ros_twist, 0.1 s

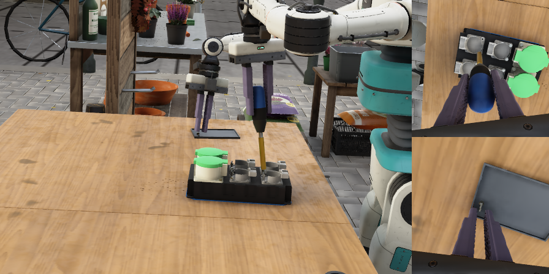R 581 -303 790, 6 22 -97, -90 -40 -14, 13. L 388 153 977, -11 2 -99, 89 44 -9, 36. Base. Camera 337 1789 1363, 10 -96 -27, -99 -12 6

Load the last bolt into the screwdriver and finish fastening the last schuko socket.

right_twist: {linear: {x: 0.004, y: -0.002, z: -0.035}, angular: {x: 0.00, y: 0.01, z: 0.06}}
right_gripper: {position: 0.013}
left_twist: {linear: {x: 0.000, y: 0.000, z: 0.000}, angular: {x: 0.00, y: 0.00, z: 0.00}}
left_gripper: {position: 0.026}
cmd_vel: {linear: {x: 0.000, y: 0.000}, angular: {z: 0.00}}
